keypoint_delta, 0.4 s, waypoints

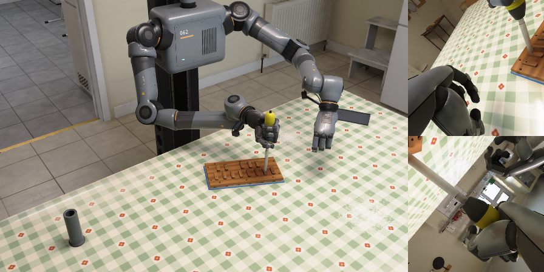R 195 758 1117, -3 3 -100, 100 1 -3, 0, tips 38 58 105, 24 37 70, 6 36 70, -12 33 63. L 383 853 1214, 0 100 0, 27 0 96, 2, tips 17 -33 107, 25 -59 109, 6 -44 75, -13 -40 66. Base. Camera 950, -1 55 84, 100 2 0

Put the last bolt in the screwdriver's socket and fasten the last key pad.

R505399509501500500501500500t499504498i498507486m503510487r502511490 L578494645502499494497499505t500499500i500500500m500500499r500500500
